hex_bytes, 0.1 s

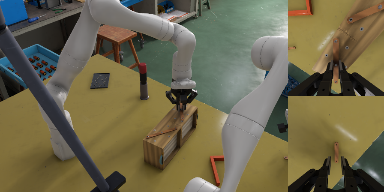R 559 883 815, 0 100 0, 17 0 99, 26. L 123 786 983, 2 100 1, -100 2 1, 12. Camera 945, -2 60 80, 100 4 0

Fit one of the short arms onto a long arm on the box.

80080081A800800800B2F800800800800800800E8B
